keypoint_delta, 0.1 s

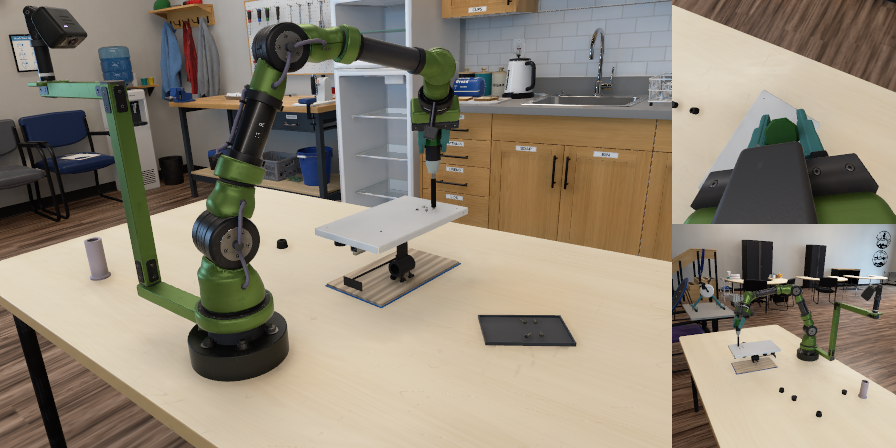R 199 216 1144, 6 78 62, 100 -1 -8, 36. Camera 1258, -2 32 95, 100 6 0

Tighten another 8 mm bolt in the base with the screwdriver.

R501501499508500499488500501
